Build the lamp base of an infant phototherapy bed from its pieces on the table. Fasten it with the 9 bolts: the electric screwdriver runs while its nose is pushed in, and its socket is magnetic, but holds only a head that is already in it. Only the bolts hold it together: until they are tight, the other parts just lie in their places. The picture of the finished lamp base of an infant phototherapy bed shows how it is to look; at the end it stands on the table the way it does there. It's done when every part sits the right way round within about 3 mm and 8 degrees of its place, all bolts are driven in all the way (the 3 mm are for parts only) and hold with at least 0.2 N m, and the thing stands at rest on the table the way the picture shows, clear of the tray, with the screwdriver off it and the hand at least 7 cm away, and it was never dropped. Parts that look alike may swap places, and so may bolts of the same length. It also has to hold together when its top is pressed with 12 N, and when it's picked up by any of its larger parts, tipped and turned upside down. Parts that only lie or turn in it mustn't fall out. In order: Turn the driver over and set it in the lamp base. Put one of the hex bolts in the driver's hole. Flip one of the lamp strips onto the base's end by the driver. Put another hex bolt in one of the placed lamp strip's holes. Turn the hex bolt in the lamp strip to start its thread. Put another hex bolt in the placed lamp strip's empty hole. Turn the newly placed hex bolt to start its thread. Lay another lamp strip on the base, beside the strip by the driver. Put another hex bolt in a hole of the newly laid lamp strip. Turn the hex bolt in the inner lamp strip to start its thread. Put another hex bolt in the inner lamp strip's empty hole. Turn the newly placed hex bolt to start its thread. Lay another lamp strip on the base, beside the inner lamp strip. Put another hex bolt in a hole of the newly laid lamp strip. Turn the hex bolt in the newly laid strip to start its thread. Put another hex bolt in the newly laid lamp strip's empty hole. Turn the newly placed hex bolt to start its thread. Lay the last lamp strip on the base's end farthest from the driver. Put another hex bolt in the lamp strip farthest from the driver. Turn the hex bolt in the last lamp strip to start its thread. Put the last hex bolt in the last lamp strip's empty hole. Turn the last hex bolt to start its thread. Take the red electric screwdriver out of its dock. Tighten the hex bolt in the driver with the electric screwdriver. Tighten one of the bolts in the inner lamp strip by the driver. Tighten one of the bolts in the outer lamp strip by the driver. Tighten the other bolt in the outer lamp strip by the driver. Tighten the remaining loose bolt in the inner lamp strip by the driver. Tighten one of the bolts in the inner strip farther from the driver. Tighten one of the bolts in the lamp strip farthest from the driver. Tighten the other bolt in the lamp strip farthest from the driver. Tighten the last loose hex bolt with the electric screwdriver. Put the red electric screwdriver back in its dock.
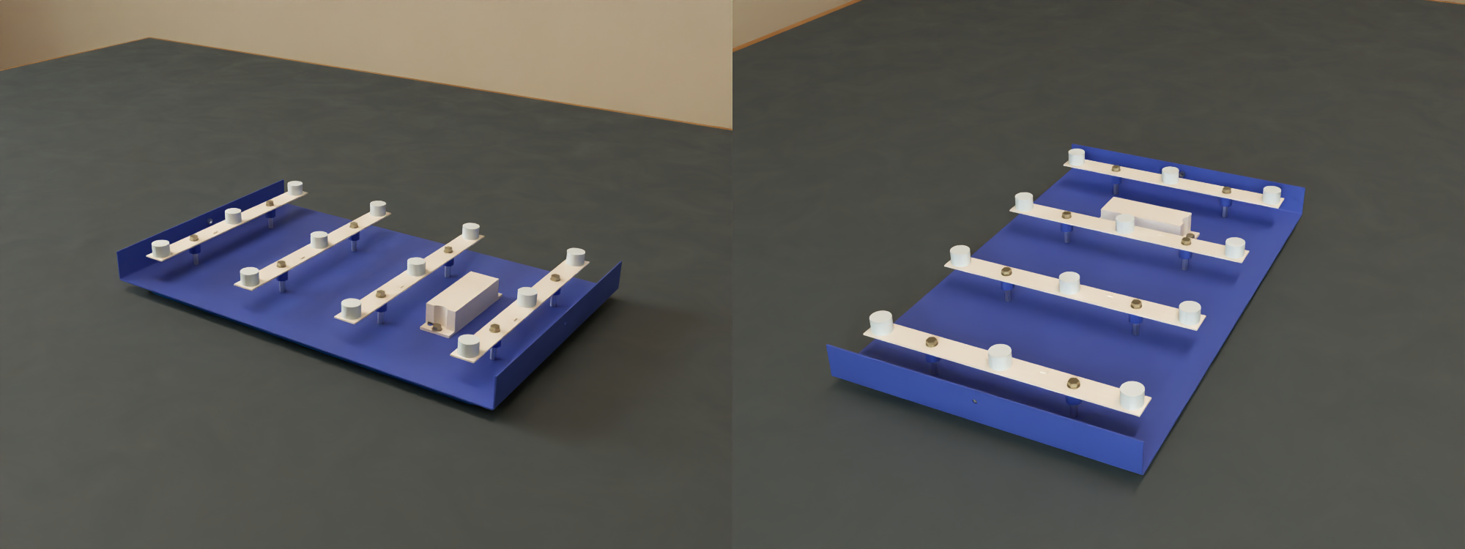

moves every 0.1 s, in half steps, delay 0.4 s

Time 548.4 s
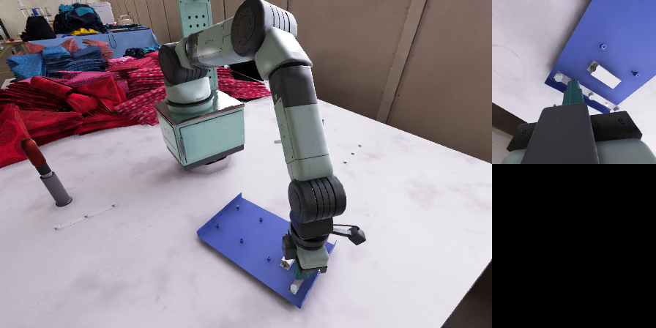C535 R528627325500600500496500600000e509515384

R500504502500538500500
R500504500500510500500
hold
hold
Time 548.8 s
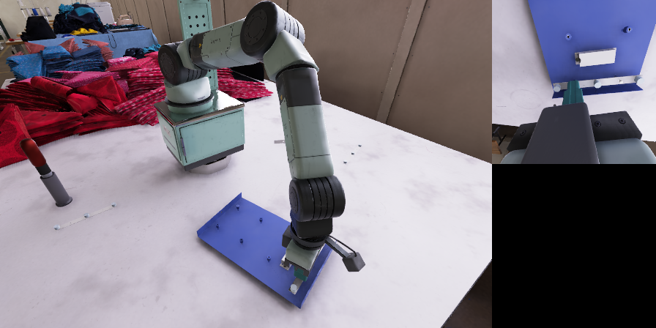C535 R528627325500600500561500579000e514517387

hold
hold
hold
hold
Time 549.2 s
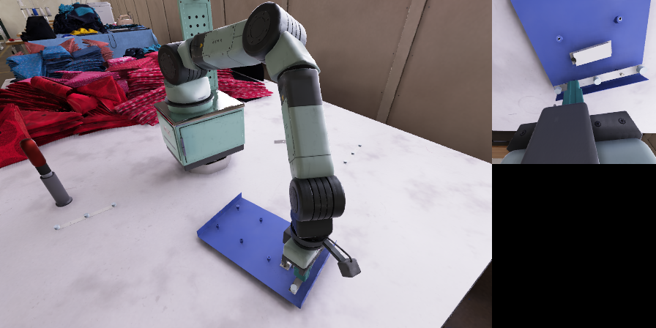C535 R528627325500600500568500573000e515518388

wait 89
R500502502
R500496502
R500486502
R500472500
R502460504
R509456517
R520458535
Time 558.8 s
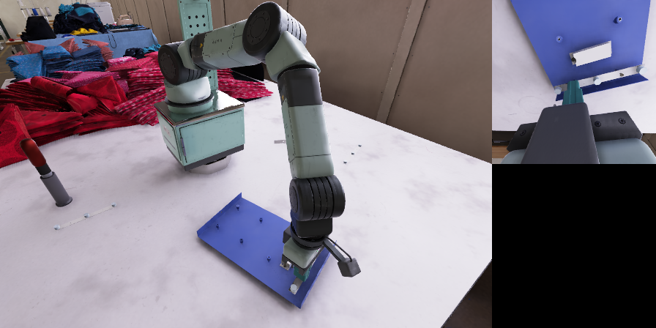C535 R528626325500600500568500573000e515517388

R535470556
R544480573
R549488583
R552490591500500500527
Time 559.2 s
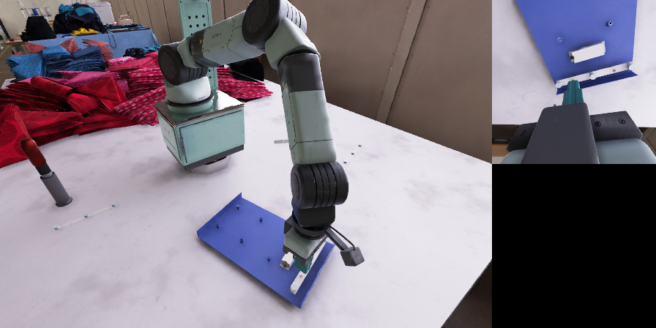C535 R528619327500600500568500573000e515512390

R556494594
R560496596
R560494596502498500500
R558494598502492502500
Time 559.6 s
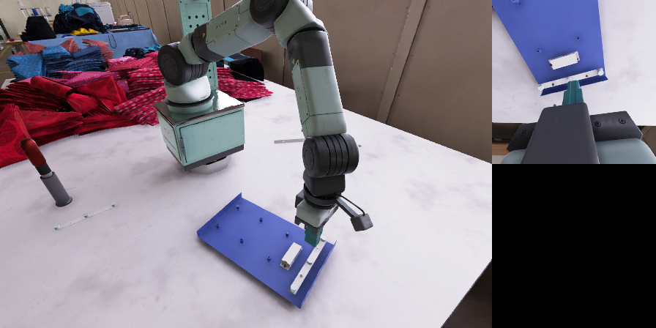C535 R536614340500600500568500573000e520504401

R560498598500484502500
R562502598500474500500
R558504598500464500500
R554504596500456500500
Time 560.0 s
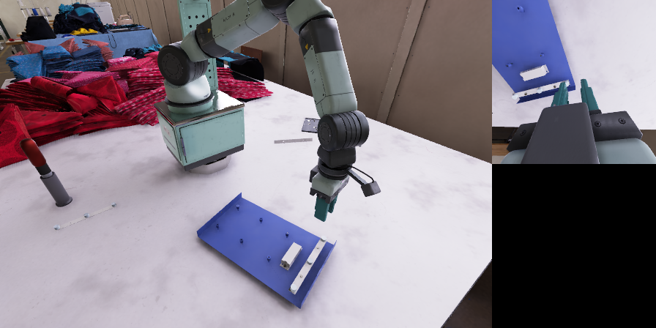C535 R548613360500600500568500574027e525499415

R556506598500452500500
R556506594502450500500
R560510596502448500500
R556510590500452500500
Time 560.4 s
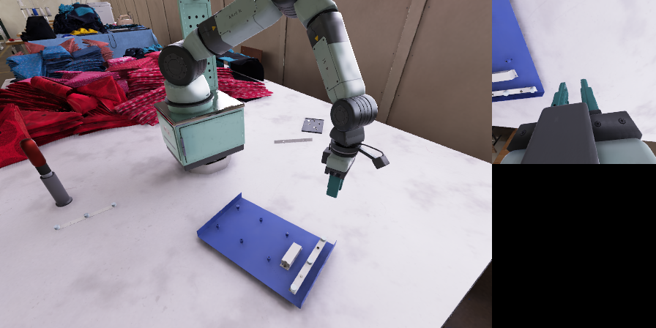C535 R562613383499600500550501586027e530496432

R554512594500452500500
R554514594500450498500
R551516589500452500500
R554516592500450500500
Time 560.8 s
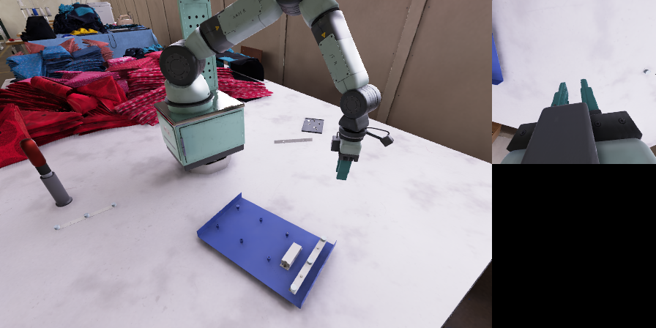C535 R572615400499600500522500598027e532497439

R553518587500452500500
R552518591502452500500
R554520598502452500500
R554520596500452498500
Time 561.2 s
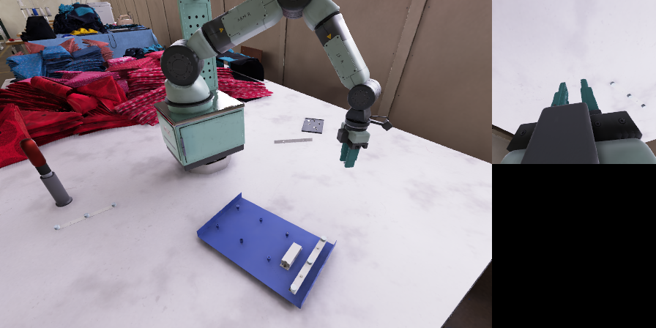C535 R583617419499600500487500599027e534501449

R552524593500452498500
R547524585500456500500
R540526571500462500500
R531526550500472500500
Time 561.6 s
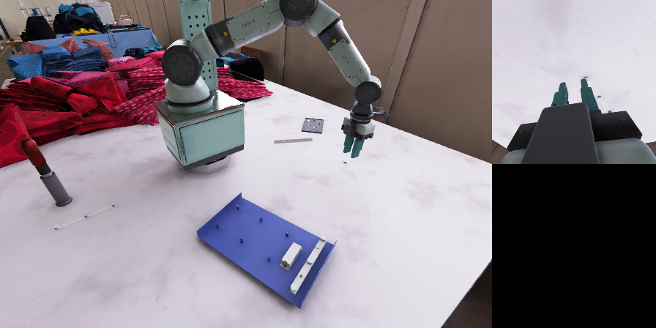C535 R594621438499600500454500589027e537507457

R518522527502484500500
R511516513502494498500
R504508502
hold
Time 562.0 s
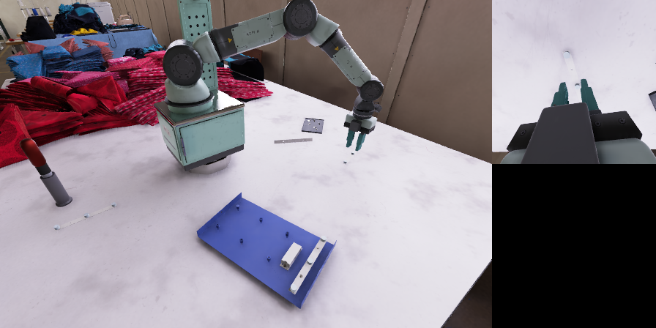C535 R604627456499600499427500569027e540520464

R500500500500500500500
hold
hold
hold
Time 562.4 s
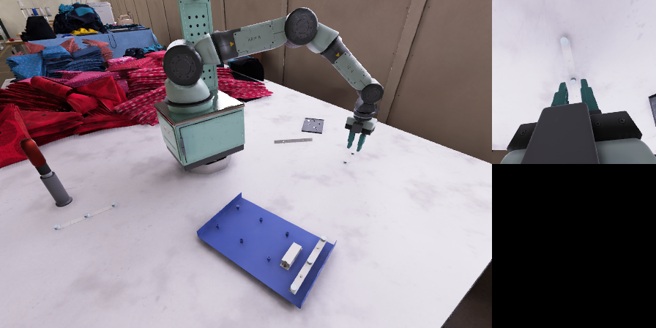C535 R606629459500600500424500565027e540522464

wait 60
R500502500
R500506500
R502508500
R502510500
R500510500
R500510498
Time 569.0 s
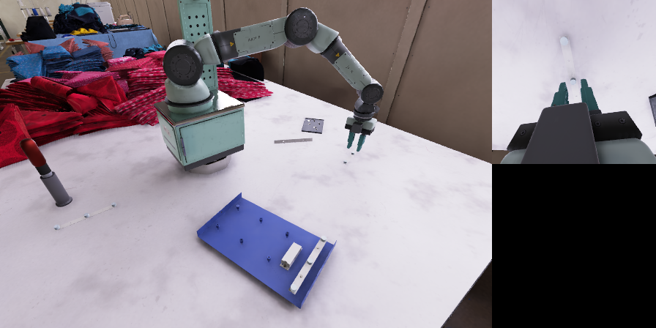C535 R606630459500600500424500565027e541523464

R500508498
R500508498
R500510500
R500510500
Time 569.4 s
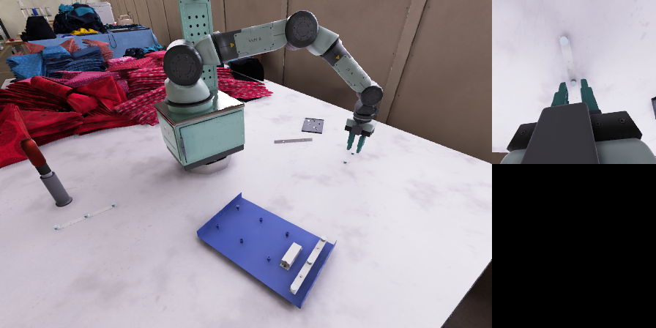C535 R606632459500600500424500565027e541524464

R500510500
R500510500
R500508498
hold
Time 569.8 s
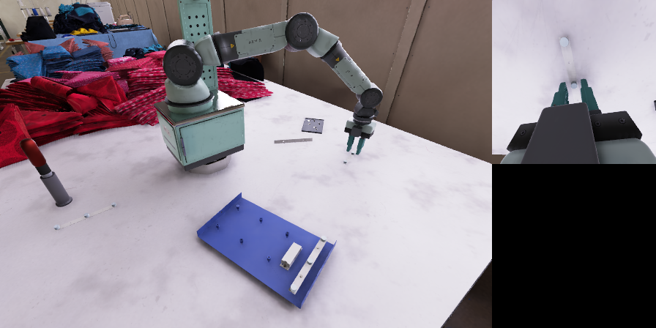C535 R606634459500600500424500565027e541526464

hold
hold
hold
hold
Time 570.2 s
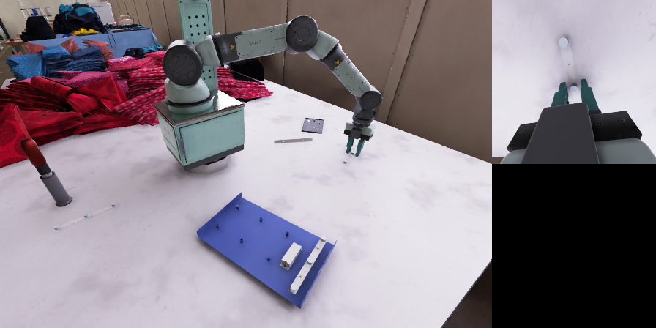C535 R606635459500600500424500565027e541527464

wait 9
R500500500500500500494
hold
hold
hold
R500500500500500500494
hold
R500500500500500500494
hold
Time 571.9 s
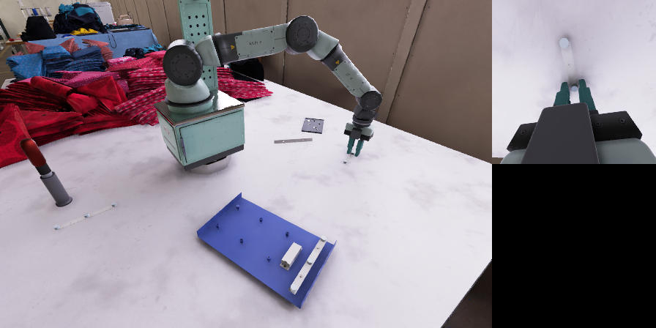C535 R606635459500600500424500565021e541527464

R500500500500500500496
hold
hold
hold
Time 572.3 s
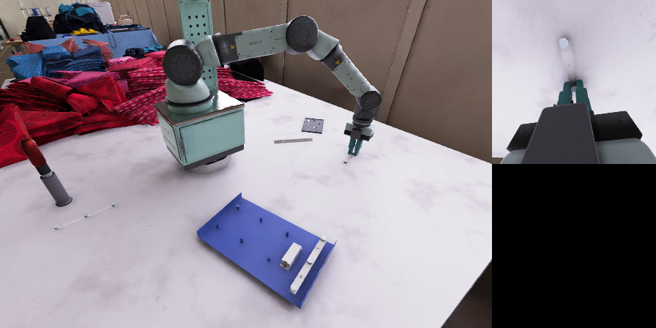C535 R606635459500600500424500565012e541527464

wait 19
R500498500500500500492
R500496500
R500488500
R500474500
R500462498
R493454488
R482454475
R465460456
R450468439
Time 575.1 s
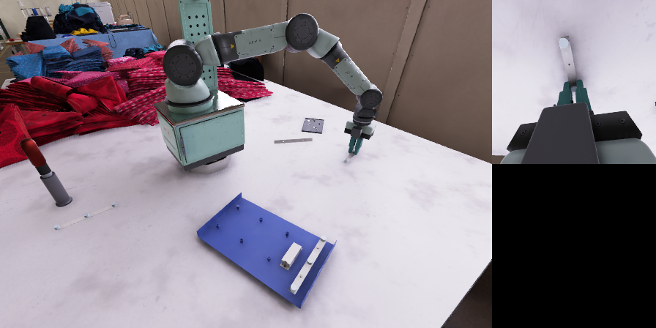C535 R606632459500600500424500565012e541523464

R441476426
R435480420500498502500
R435482418
R435484420
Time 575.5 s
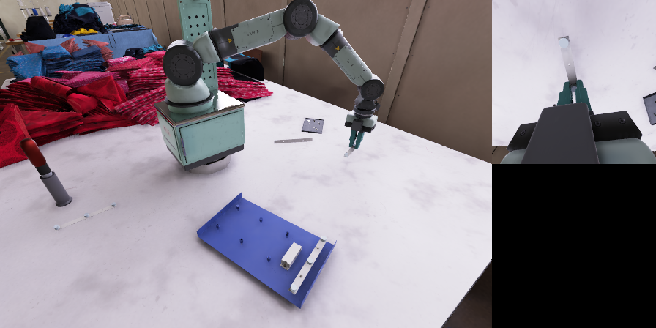C535 R602624454500600500424500565012e539515462

R437486424
R435488422
R435492422500498500500
R433494416
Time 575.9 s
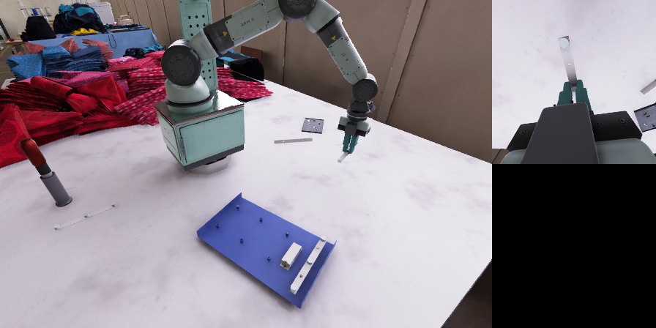C535 R590619437500600500423500564012e535502453

R435494418
R435492418
R437494418
R439496418
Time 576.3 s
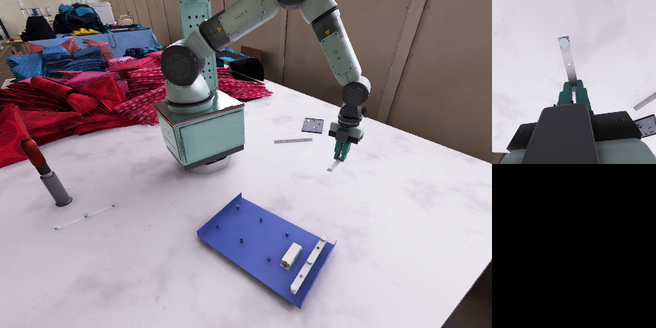C535 R577617421500600500423500564012e530494442

R439496420500498500500
R435498418
R435502420
R435506422
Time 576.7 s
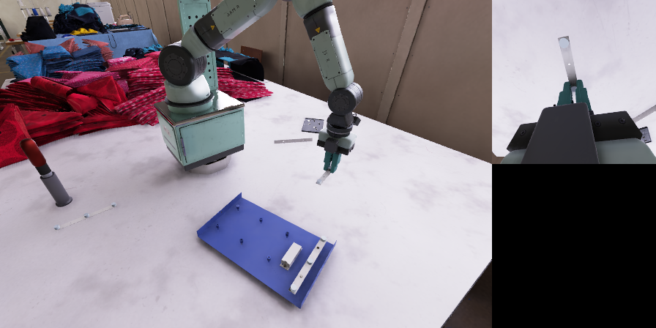C535 R563616404500600500423500563012e525490430

R435508418
R439510418498498502500
R439510418
R439510422
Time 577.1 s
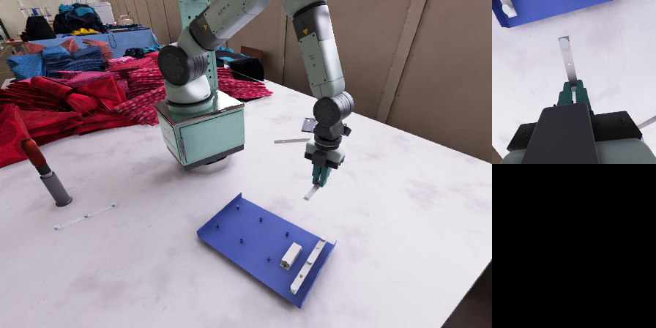C535 R551615388500600500422500563012e519488417

R435508420500500500500
R435508422
R439514424
R444522432500498500500
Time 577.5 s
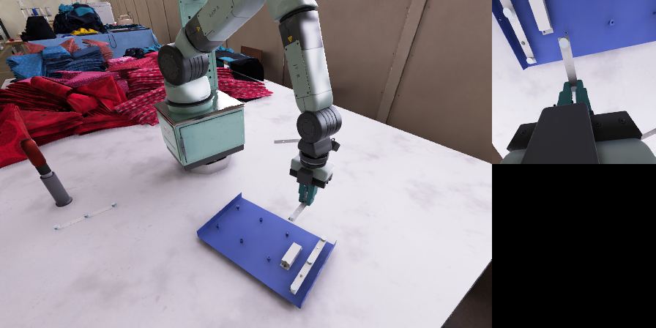C535 R538617371499600499421500562012e512489405

R457528447
R472528466
R485524483
R494518494
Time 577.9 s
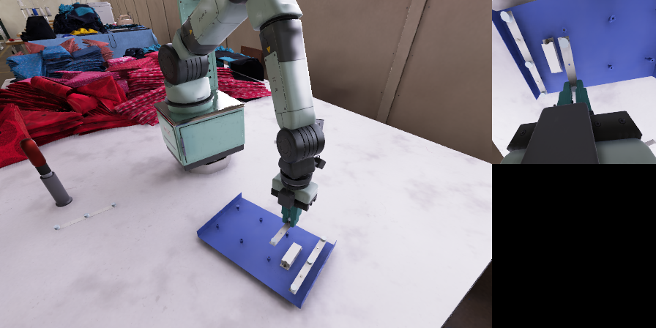C535 R523620353499600500421500562012e502493390

hold
hold
hold
R500500500
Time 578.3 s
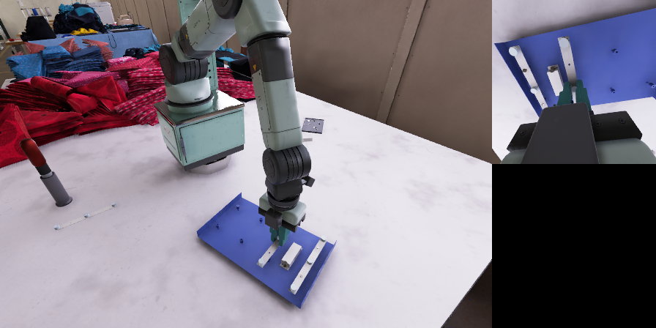C535 R518625347499600500421500561012e500497386

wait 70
R500502500500500498500
R500504500498500496500
R500506500
R502504500
R500504500
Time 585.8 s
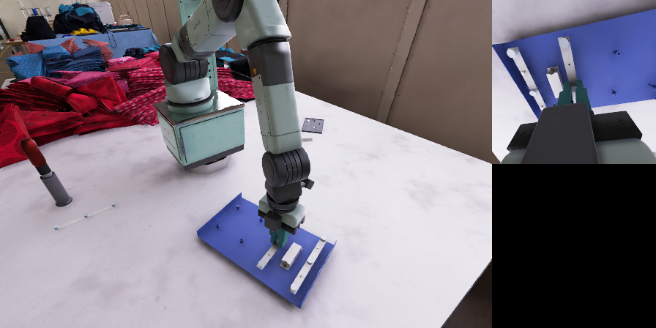C535 R518626347499600500421500561012e501498386

R500506500
hold
R500504500
R500502500
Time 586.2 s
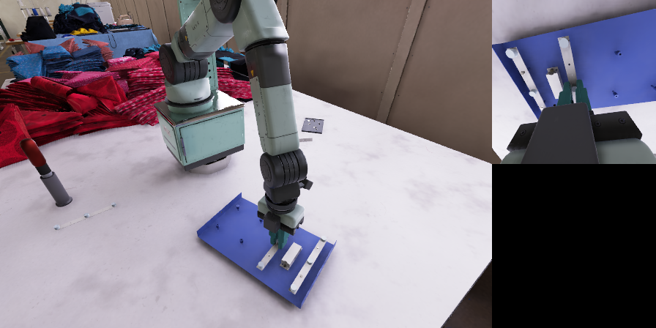C535 R518627347501600499421502561012e500498385

R500504500
hold
R500500500
hold
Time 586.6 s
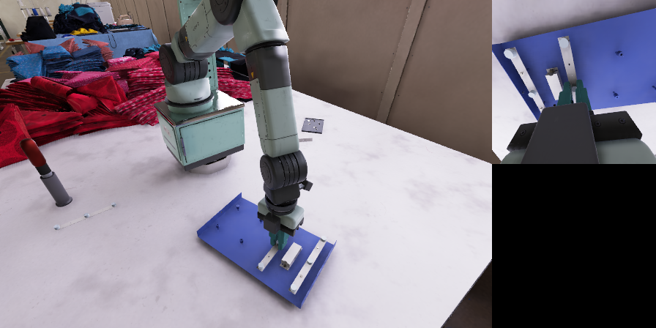C535 R518628347501600499421502561012e500499385

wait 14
R500500500500500500514
R500500500500500500506
hold
hold
hold
hold
